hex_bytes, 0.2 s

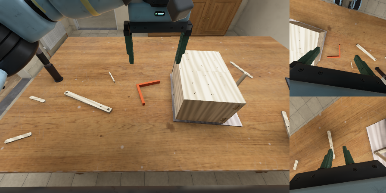R 562 361 207, 0 100 -1, -95 0 30, 32. L 26 183 273, 0 100 0, -100 0 -1, 110. Base. Camera 485, 0 78 62, 100 0 0

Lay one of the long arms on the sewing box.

74E6FF9B97ED7F38ADAEE800800800800800800000800800800
